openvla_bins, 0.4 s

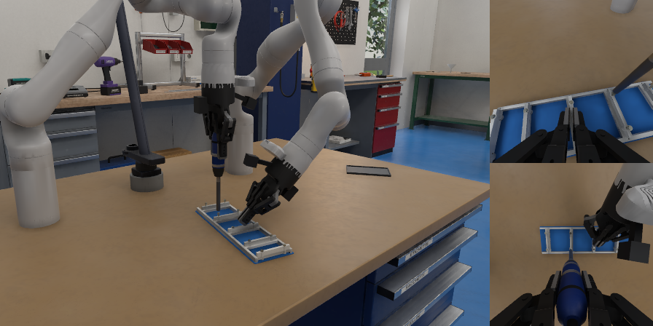R -61 -38 949, -1 96 26, 47 23 -85, 31. L 7 117 935, -64 77 -1, -31 -25 92, 4. Camera 408, 1 -96 -26

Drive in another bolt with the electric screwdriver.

129 133 130 128 128 128 0 128 128 128 128 128 128 21
